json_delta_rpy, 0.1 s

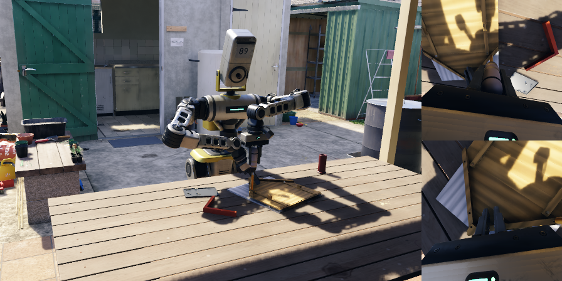R 329 6 35, 24 52 -82, 90 -43 0, 11. L 420 -73 168, 0 0 -100, 0 -100 0, 32. Base. Camera 1786 -891 666, -88 40 -25, 41 91 3

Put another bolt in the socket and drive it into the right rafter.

{"left": {"position": {"x": 0.3, "y": -0.4, "z": -2.3}, "grip": 0.20}}
